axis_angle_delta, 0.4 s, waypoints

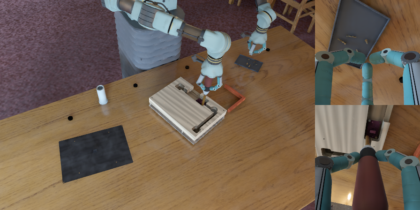R 622 9 193, 0 1 -100, 9 100 1, 26, tips 0 -22 144, 22 11 146, -14 9 143. L 415 498 58, 0 0 -100, -100 6 0, 9, tips 0 12 132, 11 -6 133, -11 -6 132. Base. Camera 1208 -554 1002, -56 30 -77, 45 89 1

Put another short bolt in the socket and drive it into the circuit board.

right position: 0.2 0.0 -0.6; gripper: 1.1; thumb: -0.2 2.3 -1.3; index: -2.9 -1.9 -2.1; middle: 2.6 -1.4 -1.9
left position: 0.0 0.0 0.0; gripper: 0.9; thumb: 0.0 0.0 0.0; index: 0.0 0.0 0.0; middle: 0.0 0.0 0.0
base: 0.0 0.0 0.0
